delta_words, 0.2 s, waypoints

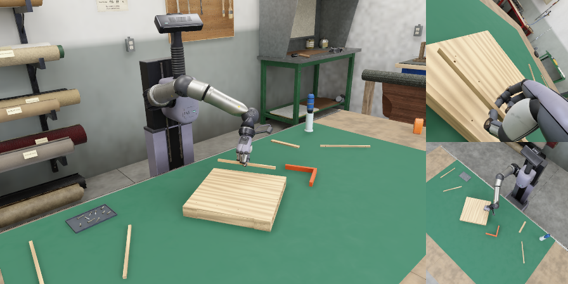R 104 574 1193, 0 100 0, -39 0 -92, 0, tips 15 32 90, 16 48 91, 5 38 53, -8 36 47. Base. Camera 654, -2 37 93, 100 4 0

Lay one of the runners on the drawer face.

R right 1 down 12 away 1t501504499i501496498m500500500r500499501 B500500500
